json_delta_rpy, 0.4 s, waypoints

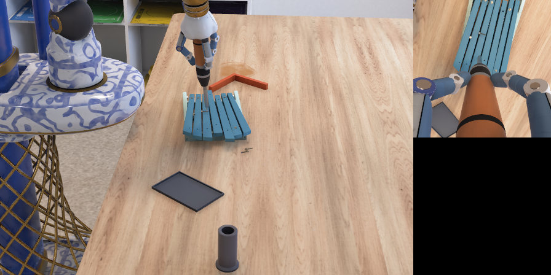R 395 -6 227, 8 24 -97, 99 -12 5, 29, tips 0 -25 145, 18 10 144, -18 12 145. Base. Camera 531 -1639 903, -7 87 -48, 100 8 0

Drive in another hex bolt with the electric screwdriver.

{"arm": {"position": {"x": 6.1, "y": -13.1, "z": -1.7}, "rotation": {"roll": -5.6, "pitch": 3.1, "yaw": -10.4}, "grip": 0.10, "thumb": {"thumb_x": -1.0, "thumb_y": 20.9, "thumb_z": -10.1}, "index": {"index_x": -19.3, "index_y": -12.1, "index_z": -11.2}, "middle": {"middle_x": 23.1, "middle_y": -16.5, "middle_z": -15.5}}, "base": {"forward": 0.0, "left": 0.1, "turn_left": 0.0}}
